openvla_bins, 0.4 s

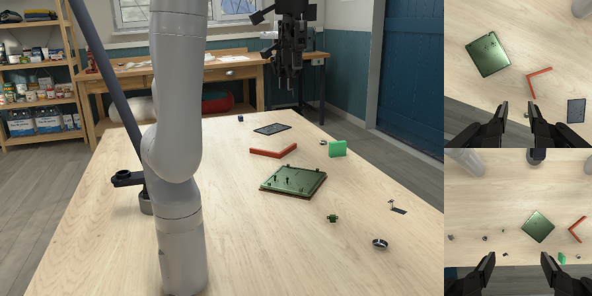R 164 -208 857, 7 93 35, -14 -34 93, 71. L 209 -215 1183, 7 94 35, -54 -26 80, 33. Camera 1265, -7 -94 -34

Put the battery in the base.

142 132 152 154 157 146 213 161 146 140 121 31 92 97
